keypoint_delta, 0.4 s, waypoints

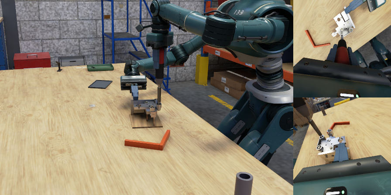R -41 422 1308, 13 37 -92, -99 0 -13, 0. L 52 270 1235, 0 100 1, 62 -1 78, 31. Base. Camera 1267, 0 31 95, 100 -1 0

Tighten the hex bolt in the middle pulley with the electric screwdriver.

R499503500503504502503504501 L499502499482501476520500525 B500500500
